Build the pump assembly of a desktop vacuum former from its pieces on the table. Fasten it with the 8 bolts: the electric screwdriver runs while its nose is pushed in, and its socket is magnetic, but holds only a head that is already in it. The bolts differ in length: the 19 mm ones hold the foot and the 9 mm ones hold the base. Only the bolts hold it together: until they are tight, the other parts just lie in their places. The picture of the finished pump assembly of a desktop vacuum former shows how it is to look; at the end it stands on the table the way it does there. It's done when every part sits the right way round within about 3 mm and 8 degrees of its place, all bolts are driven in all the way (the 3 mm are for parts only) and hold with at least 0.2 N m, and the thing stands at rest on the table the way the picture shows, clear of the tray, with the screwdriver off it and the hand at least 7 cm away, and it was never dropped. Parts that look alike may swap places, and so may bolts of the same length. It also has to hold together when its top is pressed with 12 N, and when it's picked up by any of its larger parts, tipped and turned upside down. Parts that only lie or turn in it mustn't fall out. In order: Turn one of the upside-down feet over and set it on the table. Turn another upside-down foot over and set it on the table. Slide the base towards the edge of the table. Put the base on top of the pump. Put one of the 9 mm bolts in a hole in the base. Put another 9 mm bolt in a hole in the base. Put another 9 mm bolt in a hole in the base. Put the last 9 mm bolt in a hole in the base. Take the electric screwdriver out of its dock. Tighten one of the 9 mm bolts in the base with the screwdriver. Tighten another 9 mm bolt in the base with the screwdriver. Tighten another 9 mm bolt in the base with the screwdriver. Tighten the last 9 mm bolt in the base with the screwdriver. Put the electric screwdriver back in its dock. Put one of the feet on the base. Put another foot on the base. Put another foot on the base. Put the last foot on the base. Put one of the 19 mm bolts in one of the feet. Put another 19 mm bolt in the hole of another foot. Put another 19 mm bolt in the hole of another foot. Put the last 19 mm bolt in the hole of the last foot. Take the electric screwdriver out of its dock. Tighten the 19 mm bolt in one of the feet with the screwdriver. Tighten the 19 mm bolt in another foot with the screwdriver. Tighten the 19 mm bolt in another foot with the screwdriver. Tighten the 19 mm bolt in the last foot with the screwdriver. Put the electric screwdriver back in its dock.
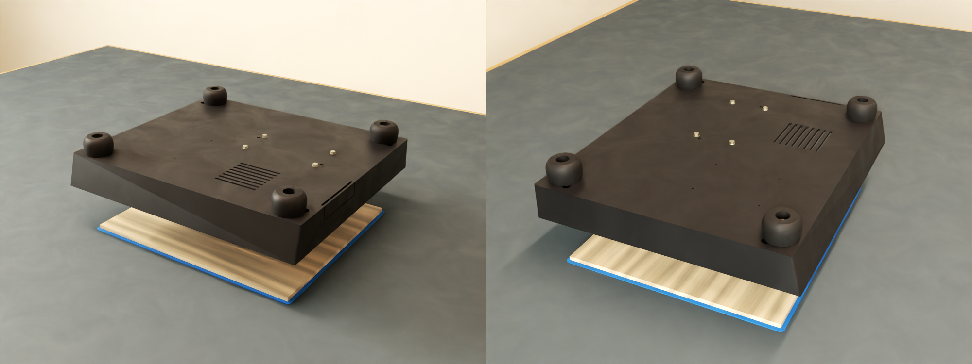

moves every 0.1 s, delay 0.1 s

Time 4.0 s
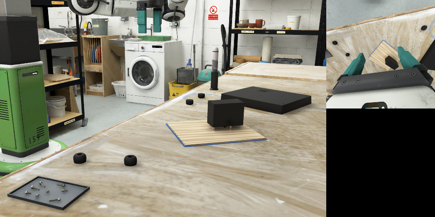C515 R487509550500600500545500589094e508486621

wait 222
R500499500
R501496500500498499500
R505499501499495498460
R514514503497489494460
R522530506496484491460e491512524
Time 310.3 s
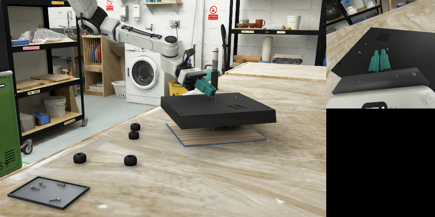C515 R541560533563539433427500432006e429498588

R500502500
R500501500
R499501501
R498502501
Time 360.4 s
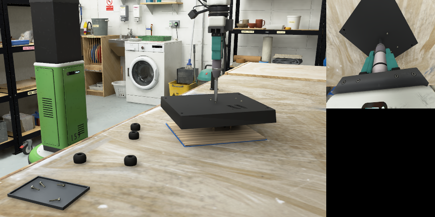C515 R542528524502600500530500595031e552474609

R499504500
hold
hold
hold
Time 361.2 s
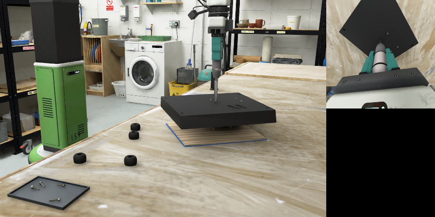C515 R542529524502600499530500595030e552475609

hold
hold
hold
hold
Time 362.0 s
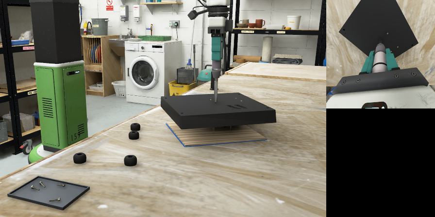C515 R542529524502600499530500596031e552475609

R499503501
hold
hold
R499503500
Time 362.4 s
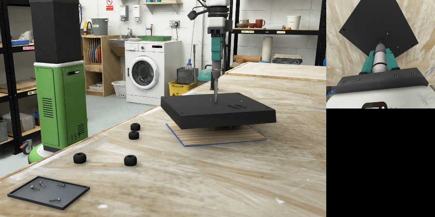C515 R542529524502600499530500596031e552475609

hold
R499503500
hold
R499503500
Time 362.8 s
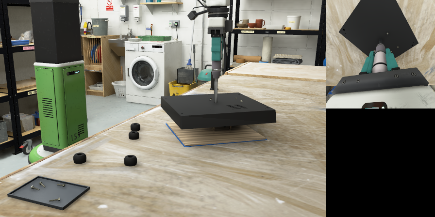C515 R542529524502600499530500596031e552475609

R500503500
R500503500
hold
hold
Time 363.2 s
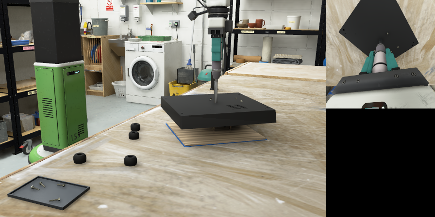C515 R542529524502600499530500596031e552475609

hold
hold
hold
R500503501
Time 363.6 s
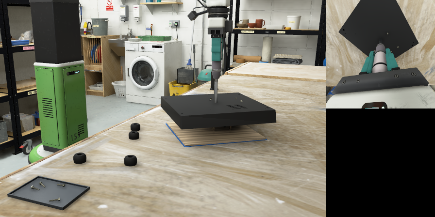C515 R542529524502600499530500596031e552475609

hold
hold
hold
hold
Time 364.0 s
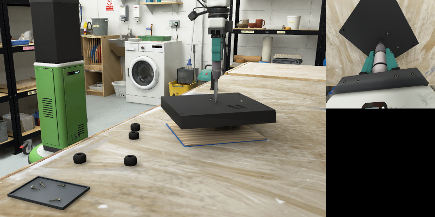C515 R542530524502600499529501596031e552475610

hold
hold
hold
hold
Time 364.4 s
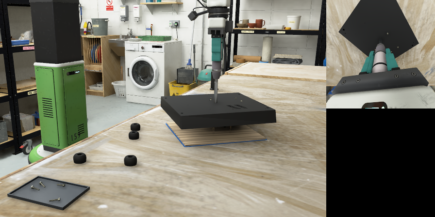C515 R542530524502600499530501596031e552475610

R499500501
R500494501
R499488506
R498482514
R495485521e499497518
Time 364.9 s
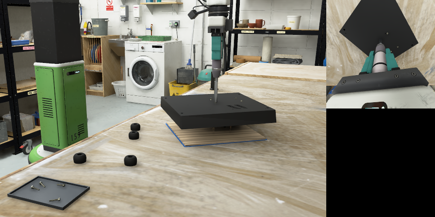C515 R542528525502600499530501595031e552474610

R494493525
R494501522
R497506512
R498507503
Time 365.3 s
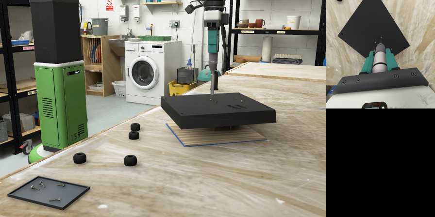C515 R540525535502600499530500595031e551474620

R500505499
R500504500
R500505500
R500505500
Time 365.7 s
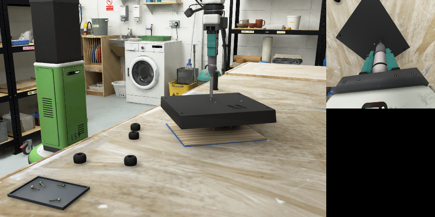C515 R540528535502600499530500595031e551475620

R501504500
R501504501
hold
hold
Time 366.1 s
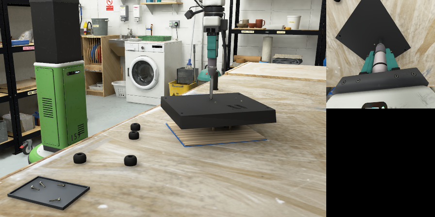C515 R540529534501600498530501595031e550476620

hold
hold
R500502500
R500503500
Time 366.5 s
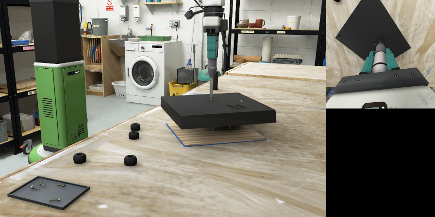C515 R540529534501600498530501595031e550476620

hold
hold
hold
hold
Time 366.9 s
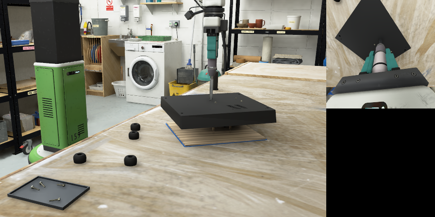C515 R540529534501600499530501595031e550476620

hold
R500503500
hold
hold
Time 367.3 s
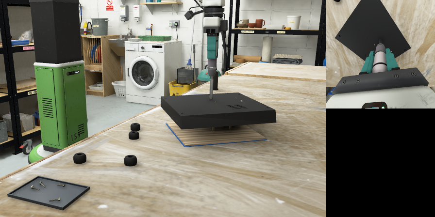C515 R540529534501600499530501595031e550476620

hold
R500503500
hold
hold
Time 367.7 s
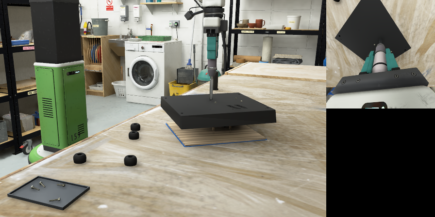C515 R540529534501600499530501595031e550476620

hold
hold
hold
R500503501
